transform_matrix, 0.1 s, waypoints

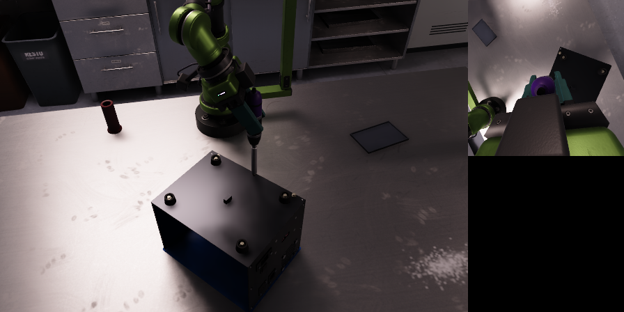R 430 40 1096, 14 48 -86, 96 -27 1, 34. Camera 1039 -63 1587, -72 7 -69, 13 99 -4
matrix: 0.227 0.964 0.139 0.430 0.835 -0.266 0.482 0.040 0.502 0.007 -0.865 1.096; gripper: 0.034

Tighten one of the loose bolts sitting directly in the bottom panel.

matrix: 0.229 0.963 0.140 0.430 0.835 -0.268 0.481 0.040 0.501 0.006 -0.866 1.090; gripper: 0.000
